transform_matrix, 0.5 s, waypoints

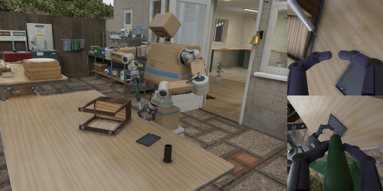R 298 35 244, 25 66 -71, -57 -49 -65, 23, tips 0 -18 145, 0 21 146. L 334 171 107, -1 -61 -79, -77 51 -38, 11, tips 0 14 130, 0 -13 130. Base. Camera 1124 1257 654, -56 -78 -28, -82 57 4
right matrix: 0.780 -0.574 0.248 0.298 -0.572 -0.493 0.656 0.035 -0.254 -0.653 -0.713 0.244; gripper: 0.023; thumb: 0.000 -0.018 0.145; index: 0.000 0.021 0.146
left matrix: -0.638 -0.770 -0.006 0.334 -0.609 0.510 -0.607 0.171 0.470 -0.384 -0.795 0.107; gripper: 0.011; thumb: 0.000 0.014 0.130; index: 0.000 -0.013 0.130
base: 0.000 0.000 0.000

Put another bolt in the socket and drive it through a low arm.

right matrix: 0.756 -0.620 0.211 0.329 -0.623 -0.583 0.521 -0.024 -0.200 -0.525 -0.827 0.300; gripper: 0.007; thumb: 0.000 0.008 0.132; index: 0.000 -0.021 0.122
left matrix: -0.964 -0.265 -0.009 0.327 -0.235 0.869 -0.436 0.201 0.123 -0.418 -0.900 0.087
